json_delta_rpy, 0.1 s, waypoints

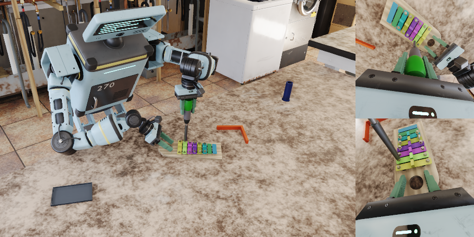R 528 40 27, 51 59 -63, 76 -66 0, 48. L 546 118 189, -2 -1 -100, -34 -94 2, 38. Base. Camera 1486 -697 915, -66 54 -53, 62 79 3

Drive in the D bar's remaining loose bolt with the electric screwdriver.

{"right": {"position": {"x": -0.3, "y": -0.1, "z": -4.9}, "rotation": {"roll": -0.5, "pitch": 0.4, "yaw": -0.1}}, "left": {"position": {"x": 0.1, "y": -0.2, "z": -3.1}, "rotation": {"roll": 0.0, "pitch": 0.0, "yaw": 3.0}, "grip": 0.25}, "base": {"forward": 0.0, "left": -0.3, "turn_left": 0.0}}
